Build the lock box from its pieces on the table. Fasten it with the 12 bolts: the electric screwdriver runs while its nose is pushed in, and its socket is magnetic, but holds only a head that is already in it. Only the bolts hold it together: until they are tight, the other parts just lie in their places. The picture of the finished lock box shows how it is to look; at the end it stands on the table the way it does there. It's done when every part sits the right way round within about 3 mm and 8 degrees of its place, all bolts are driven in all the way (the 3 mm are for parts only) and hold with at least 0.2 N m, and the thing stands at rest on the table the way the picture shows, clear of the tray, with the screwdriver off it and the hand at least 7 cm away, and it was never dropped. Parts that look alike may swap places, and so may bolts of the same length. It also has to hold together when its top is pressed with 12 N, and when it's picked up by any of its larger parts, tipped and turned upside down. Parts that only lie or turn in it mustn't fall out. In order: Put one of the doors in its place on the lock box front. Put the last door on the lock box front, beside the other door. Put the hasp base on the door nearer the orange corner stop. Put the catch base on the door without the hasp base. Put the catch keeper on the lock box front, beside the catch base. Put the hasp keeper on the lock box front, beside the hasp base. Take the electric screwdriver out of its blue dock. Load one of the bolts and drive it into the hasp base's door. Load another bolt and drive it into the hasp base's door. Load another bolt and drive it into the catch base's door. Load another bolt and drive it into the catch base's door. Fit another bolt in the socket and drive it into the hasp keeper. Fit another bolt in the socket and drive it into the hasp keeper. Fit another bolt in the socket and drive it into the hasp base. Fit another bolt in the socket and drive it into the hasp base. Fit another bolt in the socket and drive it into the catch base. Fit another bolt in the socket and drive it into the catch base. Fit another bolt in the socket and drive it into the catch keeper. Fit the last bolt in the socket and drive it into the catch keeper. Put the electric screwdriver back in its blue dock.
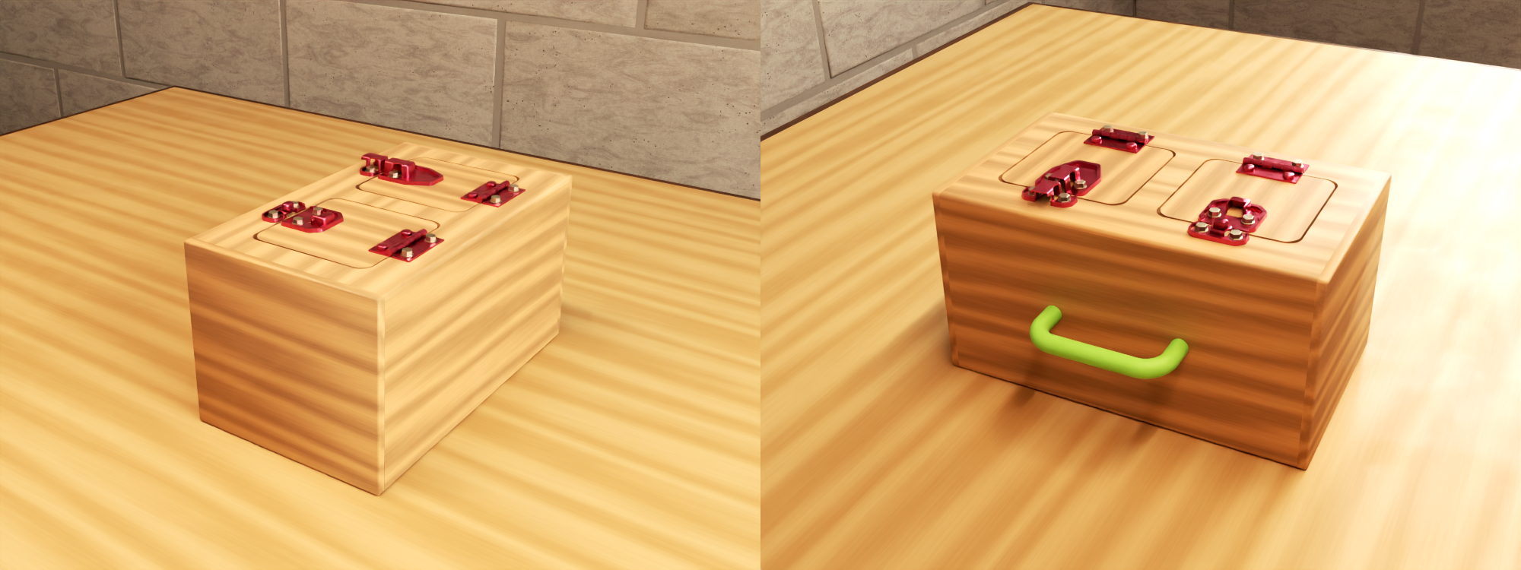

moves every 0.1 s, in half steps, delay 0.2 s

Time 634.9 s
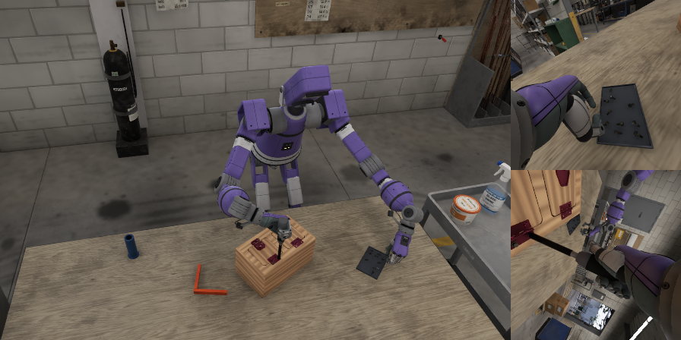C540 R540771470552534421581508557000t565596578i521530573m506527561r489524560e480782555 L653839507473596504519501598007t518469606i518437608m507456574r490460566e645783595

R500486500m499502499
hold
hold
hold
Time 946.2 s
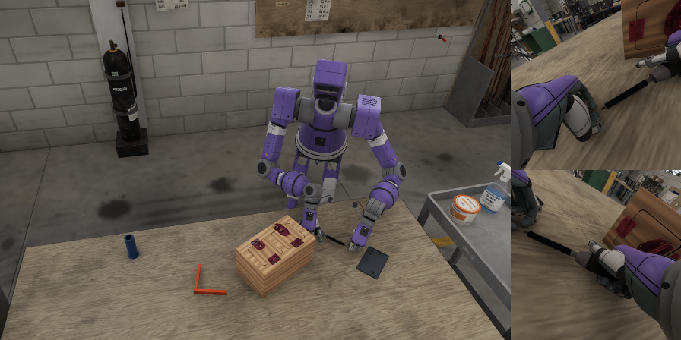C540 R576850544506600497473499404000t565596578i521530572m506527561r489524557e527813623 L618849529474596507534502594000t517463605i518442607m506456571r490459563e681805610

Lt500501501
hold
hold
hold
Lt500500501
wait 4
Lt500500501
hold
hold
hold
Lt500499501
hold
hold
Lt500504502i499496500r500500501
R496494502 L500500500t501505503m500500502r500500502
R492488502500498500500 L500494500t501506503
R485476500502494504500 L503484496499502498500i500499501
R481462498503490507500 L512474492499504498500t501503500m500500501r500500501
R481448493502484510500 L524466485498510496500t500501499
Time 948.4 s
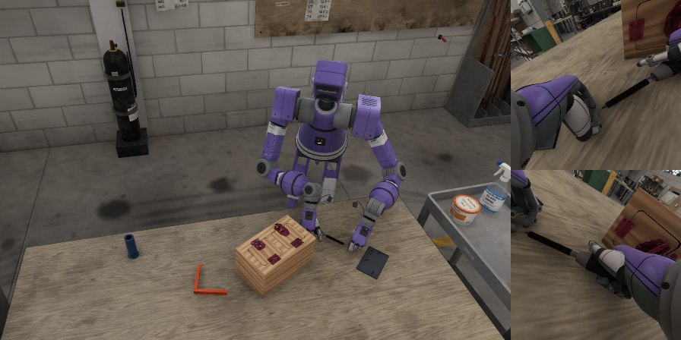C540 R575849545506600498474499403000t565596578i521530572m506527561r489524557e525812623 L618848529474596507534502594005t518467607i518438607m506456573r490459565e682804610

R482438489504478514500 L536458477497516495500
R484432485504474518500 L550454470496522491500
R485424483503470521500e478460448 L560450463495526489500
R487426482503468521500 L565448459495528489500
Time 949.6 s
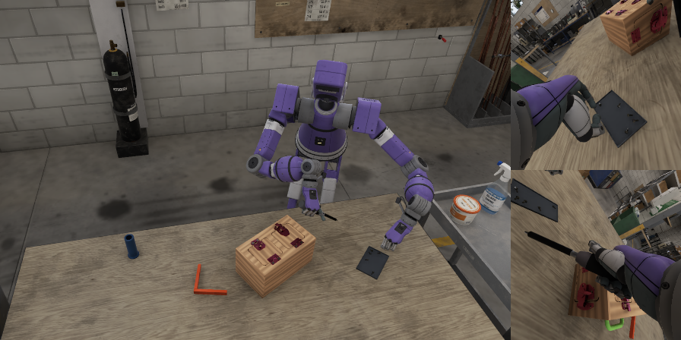C540 R563805536467594489535502406000t565596578i521530572m506527561r489524557e513788599 L653819508497600502577501564007t518469607i518438608m507456574r490459566e693780589

R484426485491468518500 L517488490496508497500
R482430484491468518500 L509496496
R477436480490470516500
R471442471488470517500
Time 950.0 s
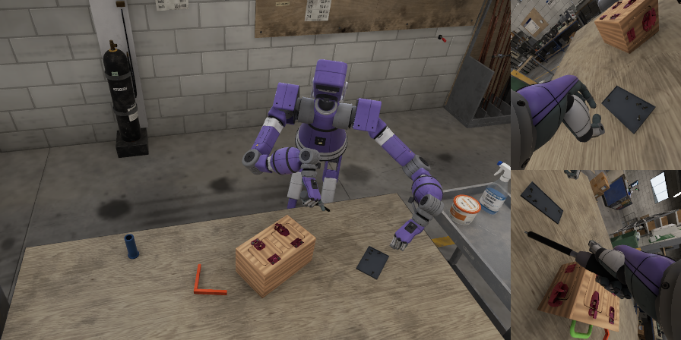C540 R560789532457587475555503417000t565596578i521530572m506527561r489524557e508778595 L658815504500600500582500558007t518469607i518438608m507456574r490459566e692778587

R463452464487468515500
R456462457487468515500
R450470455486470513500
R447472452484470512500
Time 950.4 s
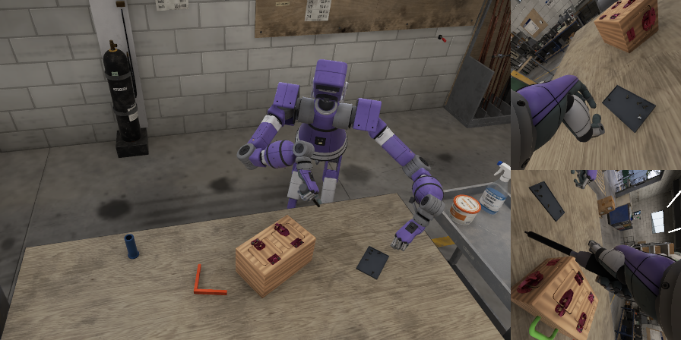C540 R553777524455578457573504432000t565596578i521530572m506527561r489524557e501771596 L658815504500600500582500558007t518469607i518438608m507456574r490459566e692778587

R447476452484468512500
R446476450484468512500
R446476450483468510500
R447478452482468508500
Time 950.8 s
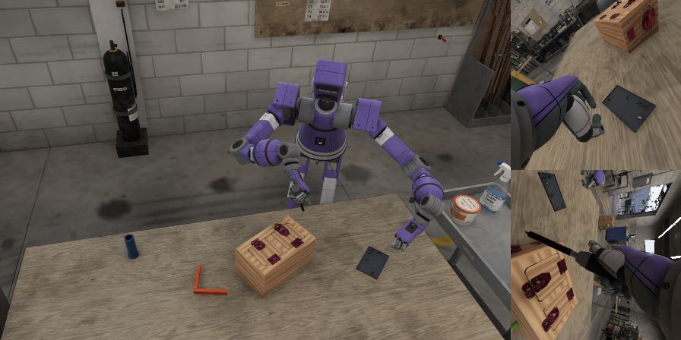C540 R541771513459567438586506450000t565596578i521530572m506527561r489524557e493768601 L658815504500600500582500558007t518469607i518438608m507456574r490459566e692778587

R444478451479468507500
R441482450479468507500
R441486450480468505500
R441490448480468505500
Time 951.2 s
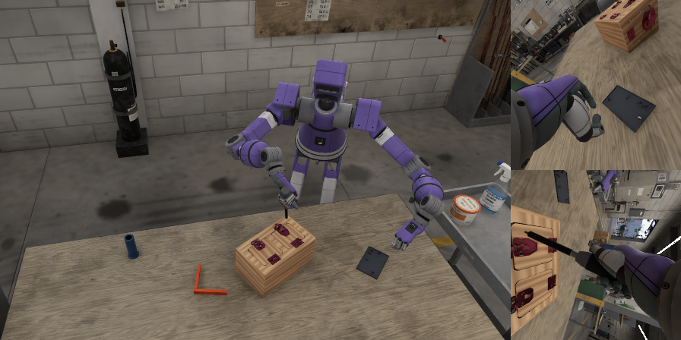C540 R530766501472555421595506470000t565596578i521530572m506527561r489524557e489765604 L658815504500600500582500558007t518469607i518438608m507456574r490459566e692778587

R445496448478468504500
R448502449479470503500
R453508456483474501500
R464508466486480502500
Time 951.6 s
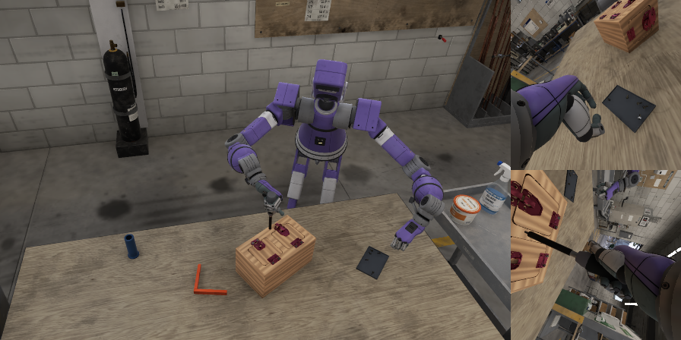C540 R519764490491541409600506492000t565596578i521530572m506527561r489524557e492765601 L658815504500600500582500558007t518469607i518438608m507456574r490459566e692778587

R476510476490486502500
R487510486
R496508495498498501500
R497504499
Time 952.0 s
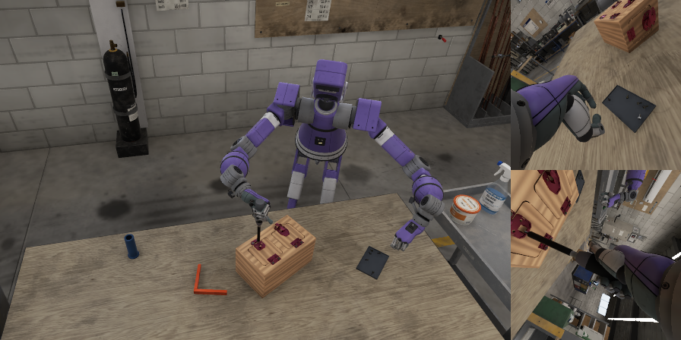C540 R512766483503532405600506506000t565596578i521530572m506527561r489524557e498763595 L658815504500600500582500558007t518469607i518438608m507456574r490459566e692778587

hold
hold
hold
R501498502503500501500
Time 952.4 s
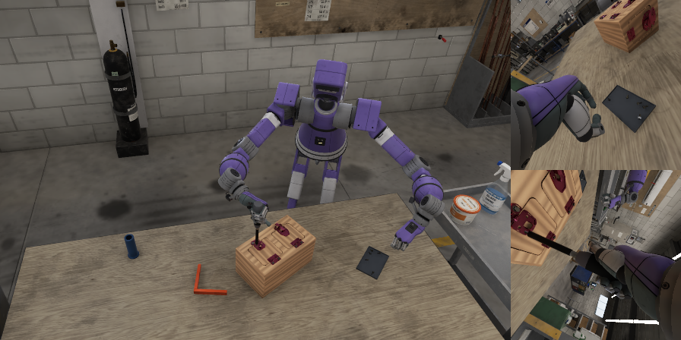C540 R512767482504531405600507506000t565596578i521530572m506527561r489524557e498763595 L658815504500600500582500558007t518469607i518438608m507456574r490459566e692778587

hold
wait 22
R501500502
R500504504
R500508504
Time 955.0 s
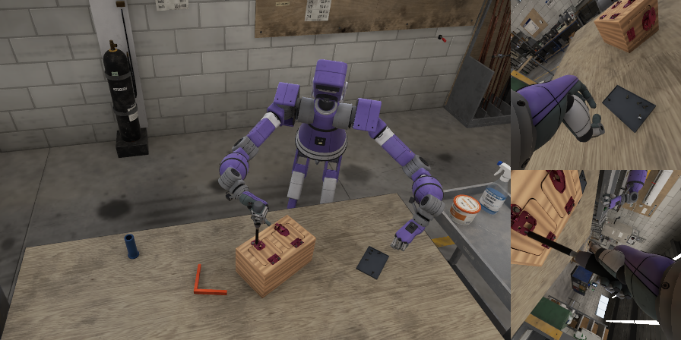C540 R512767482503532405600507506000t565596578i521530572m506527561r489524557e498763595 L658815504500600500582500558007t518469607i518438608m507456574r490459566e692778587

R499508503
R498508501
R500508500
R501506502
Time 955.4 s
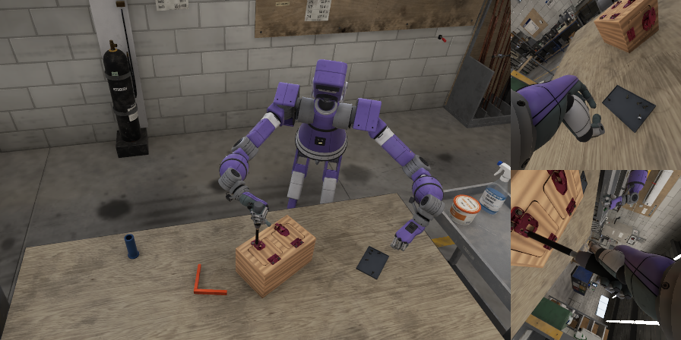C540 R512769483503532405600507506000t565596578i521530572m506527561r489524557e498764596 L658815504500600500582500558007t518469607i518438608m507456574r490459566e692778587

R501504502
R500502500
R500502500
R500502500
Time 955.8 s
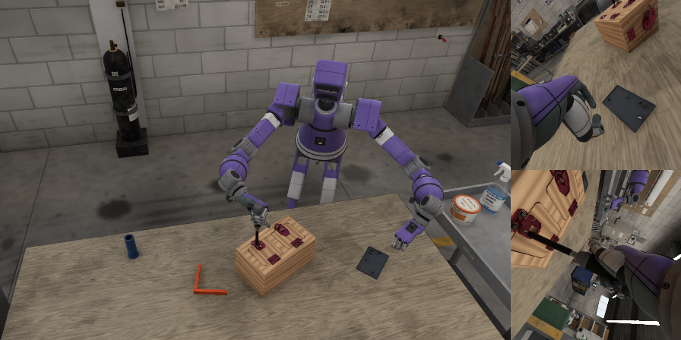C540 R512770483503532405600507506000t565596578i521530572m506527561r489524557e498765596 L658815504500600500582500558007t518469607i518438608m507456574r490459566e692778587

R500504500
R500504500
R500504500
R500504500
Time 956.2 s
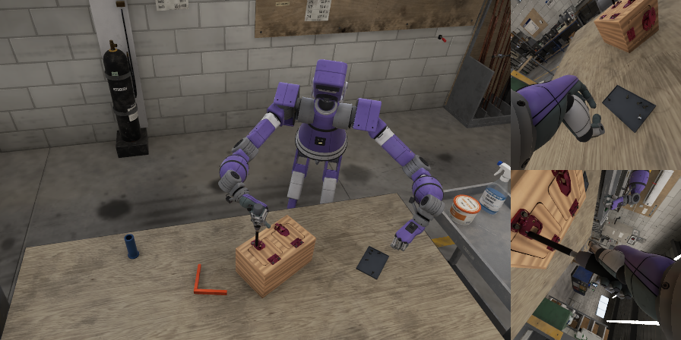C540 R512771483503532405600507506000t565596578i521530572m506527561r489524557e498765596 L658815504500600500582500558007t518469607i518438608m507456574r490459566e692778587

R500504500
R500498500
hold
hold
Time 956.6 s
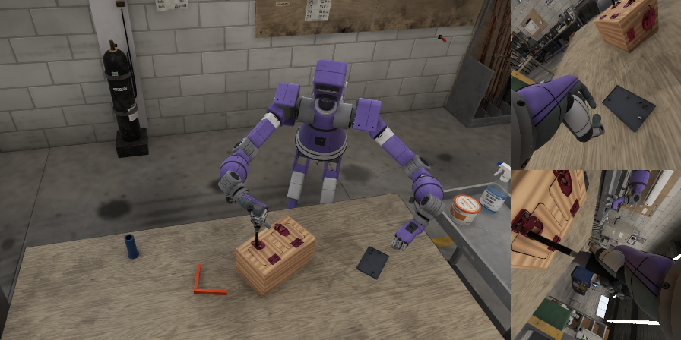C540 R511772483503532405600507506000t565596578i521530572m506527561r489524557e498765596 L658815504500600500582500558007t518469607i518438608m507456574r490459566e692778587

hold
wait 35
R503500501
R504502500500500500500
hold
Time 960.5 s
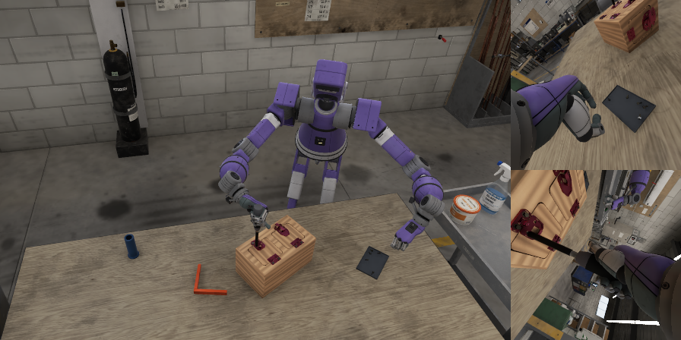C540 R511772483503532405600507506000t565596578i521530572m506527561r489524557e498765596 L658815504500600500582500558007t518469607i518438608m507456574r490459566e692778587

R501502502
R499502503
R496502502
hold
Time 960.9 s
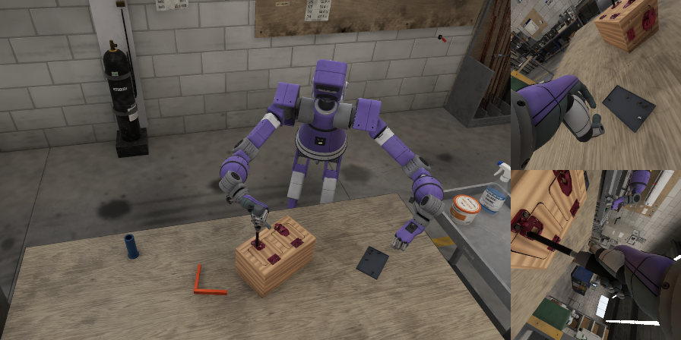C540 R512772483503531405600507506000t565596578i521530572m506527561r489524557e498766596 L658815504500600500582500558007t518469607i518438608m507456574r490459566e692778587

R497502499
R498502496
R500500496
R503500496
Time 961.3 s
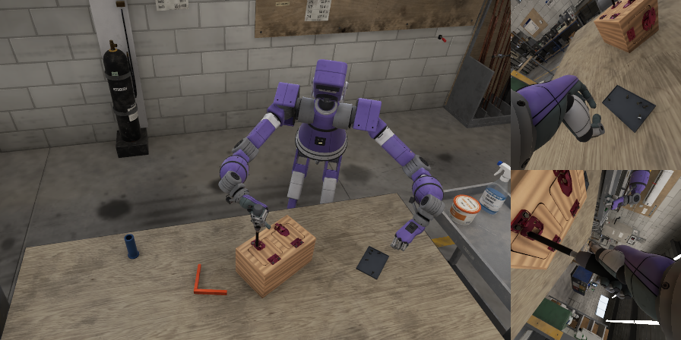C540 R512772483504531405600507506000t565596578i521530572m506527561r489524557e499765596 L658815504500600500582500558007t518469607i518438608m507456574r490459566e692778587

R504500500
R504498503
R502498504
R500498504
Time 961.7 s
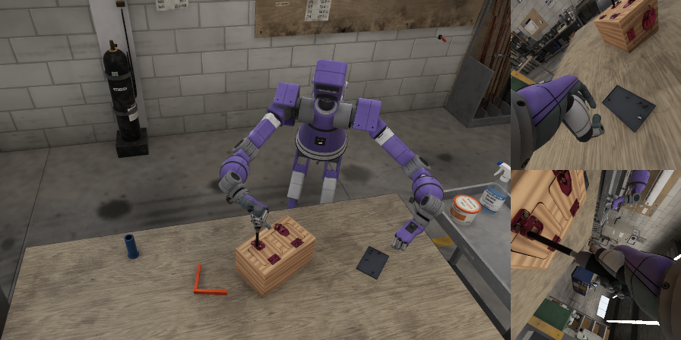C540 R512772483503532405600507506000t565596578i521530572m506527561r489524557e498765596 L658815504500600500582500558007t518469607i518438608m507456574r490459566e692778587

R497498504
R496500500
R495500498
R496500497
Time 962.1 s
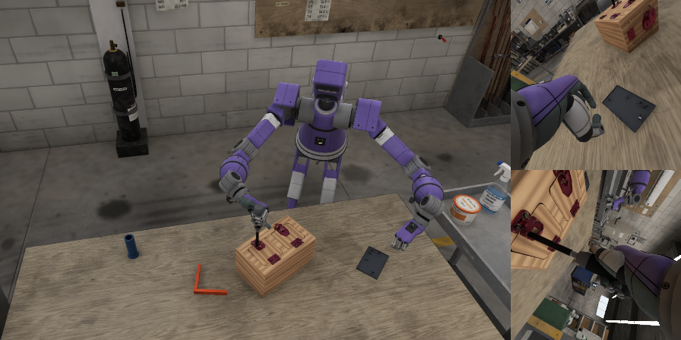C540 R512772483503531405600507506000t565596578i521530572m506527561r489524557e498766596 L658815504500600500582500558007t518469607i518438608m507456574r490459566e692778587

R500500496
hold
R503500501
hold
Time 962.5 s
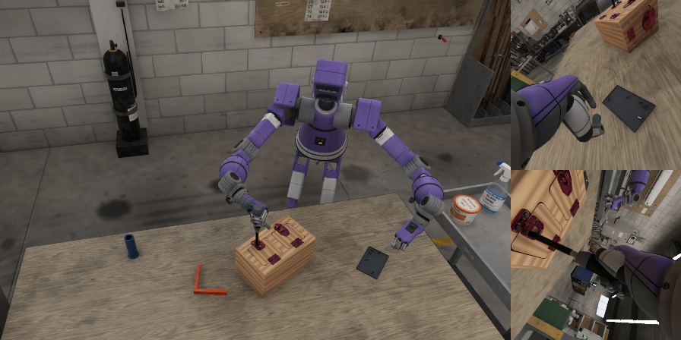C540 R511772482504532405600507506000t565596578i521530572m506527561r489524557e499765595 L658815504500600500582500558007t518469607i518438608m507456574r490459566e692778587

hold
hold
hold
Re543534482
hold
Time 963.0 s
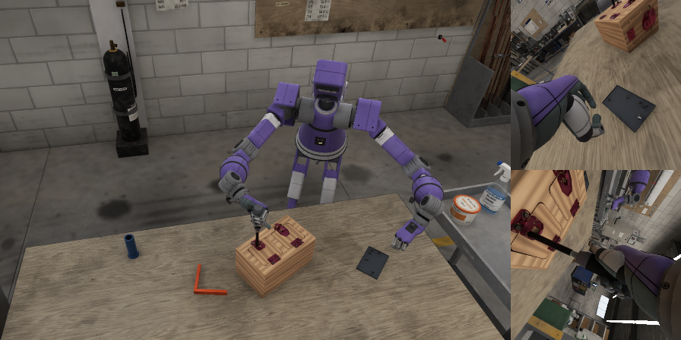C540 R512772483503532405600507506000t565596578i521530572m506527561r489524557e499765596 L658815504500600500582500558007t518469607i518438608m507456574r490459566e692778587

hold
hold
hold
hold
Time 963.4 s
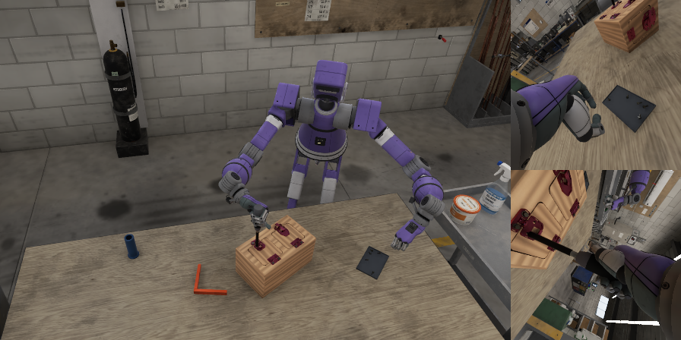C540 R512772483503531405600507506000t565596578i521530572m506527561r489524557e504770593 L658815504500600500582500558007t518469607i518438608m507456574r490459566e693778587

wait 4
R500500500
hold
hold
R500502500
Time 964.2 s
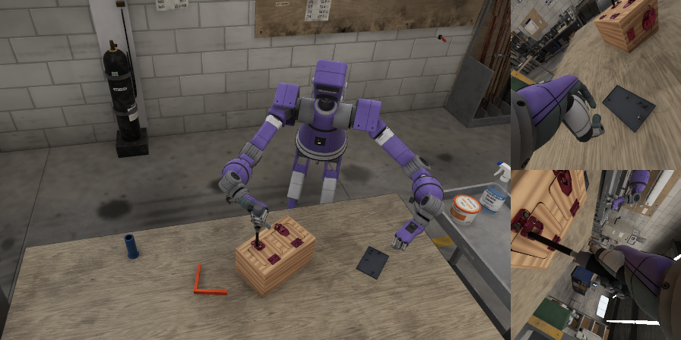C540 R512772483503532405600507506000t565596578i521530572m506527561r489524557e504770593 L658815504500600500582500558007t518469607i518438608m507456574r490459566e693778587

R500504500
R500506500
R500508500
R500510500497500499500
hold
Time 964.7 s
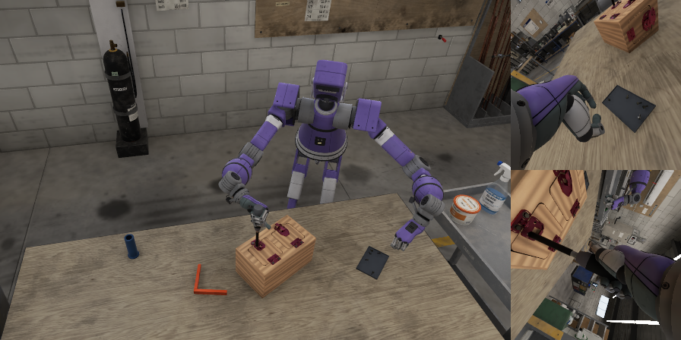C540 R512772483503532405600507506000t565596578i521530572m506527561r489524557e504770593 L658815504500600500582500558007t518469607i518438608m507456574r490459566e693778587

hold
R499510498
hold
hold
